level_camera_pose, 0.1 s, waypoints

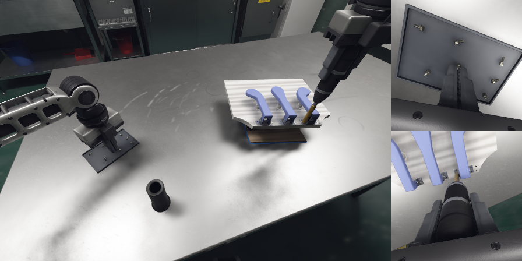R 323 215 372, 0 100 -1, 100 0 4, 37. L -260 447 330, 1 100 -1, 55 0 83, 2. Base. Head -4 48. Camera 1222, 0 74 67, 100 0 0
R581554343500600499600500504037 L435612332501600499555500583002 B500500500 E500500

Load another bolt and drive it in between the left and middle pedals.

R581555343500600500600500504027 L435612332501600499554500584000 E499500
